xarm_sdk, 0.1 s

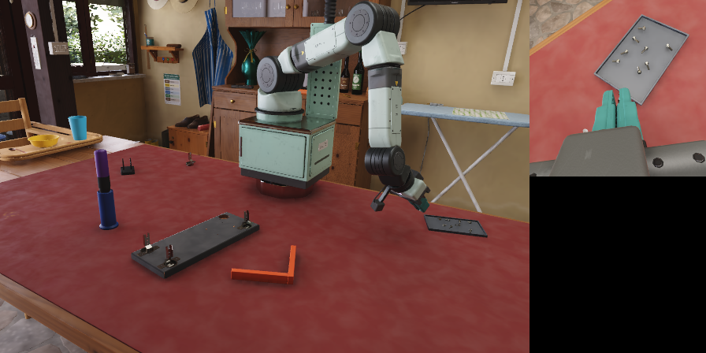R 57 452 827, -65 37 -67, 49 87 0, 6. Camera 1125 572 1240, -82 -47 -33, -51 86 2
arm.set_servo_cartesian([57.5, 452.5, 826.8, -179.9, -48.3, 150.5])
arm.set_gripper_position(54)

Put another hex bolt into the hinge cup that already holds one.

arm.set_servo_cartesian([92.2, 414.0, 829.6, -179.8, -42.3, 135.4])
arm.set_gripper_position(0)
